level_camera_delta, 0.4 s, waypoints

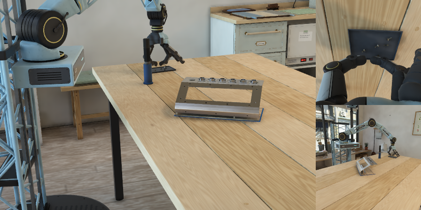R -15 544 2381, 0 100 -1, 94 0 35, 8, tips 0 -17 158, 30 125 157, 0 15 160, -30 124 157. Camera 579, -1 31 95, 100 3 0

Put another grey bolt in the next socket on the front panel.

R508506520492558499501t500500501i500500500m500500500r500501500
